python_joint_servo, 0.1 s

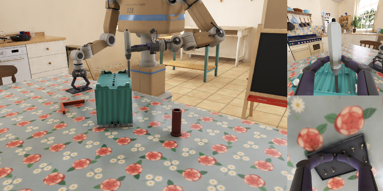R joints 13 -1 0 68 5 -80 24, 373 -282 3, 0 0 -100, 88 -47 0, 7, tips 0 -12 130, 0 11 130. L joints -16 38 -5 118 -20 4 124, 419 216 323, 78 -62 -7, -62 -78 0, 23, tips 0 21 145, 0 -19 146. Torso joints 636. Base. Camera 1268 1015 494, -72 -61 -33, -64 77 -1
right.servo_j([0.220, -0.013, 0.003, 1.186, 0.083, -1.404, 0.412])
right.gripper.move(0.007)
right.move_thumb(0.000, -0.012, 0.130)
right.move_index(0.000, 0.011, 0.130)
left.servo_j([-0.275, 0.661, -0.082, 2.054, -0.346, 0.068, 2.158])
left.gripper.move(0.023)
left.move_thumb(0.000, 0.021, 0.145)
left.move_index(0.000, -0.019, 0.146)
torso.move(0.636)
base.move(0.000, 0.000, 0.000)

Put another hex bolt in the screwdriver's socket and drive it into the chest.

right.servo_j([0.225, -0.013, 0.005, 1.164, 0.081, -1.387, 0.411])
right.move_thumb(0.000, -0.013, 0.130)
right.move_index(0.000, 0.012, 0.130)
left.servo_j([-0.273, 0.664, -0.086, 2.044, -0.352, 0.069, 2.158])
left.gripper.move(0.008)
left.move_thumb(0.000, -0.006, 0.132)
left.move_index(0.000, 0.019, 0.125)
